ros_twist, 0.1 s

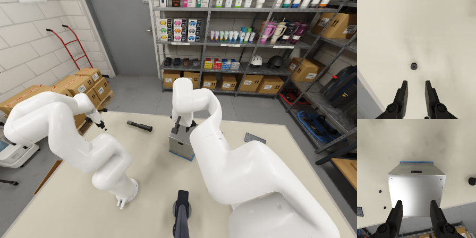R 337 32 1064, 7 -2 -100, 31 95 0, 47. L 460 695 845, 0 0 -100, -31 -95 0, 30. Camera -81 9 1568, 68 8 -73, 11 -99 0

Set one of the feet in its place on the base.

right_twist: {linear: {x: 0.000, y: 0.001, z: 0.000}, angular: {x: 0.00, y: 0.00, z: 0.00}}
right_gripper: {position: 0.047}
left_twist: {linear: {x: -0.006, y: 0.004, z: -0.024}, angular: {x: 0.00, y: 0.00, z: 0.00}}
left_gripper: {position: 0.030}
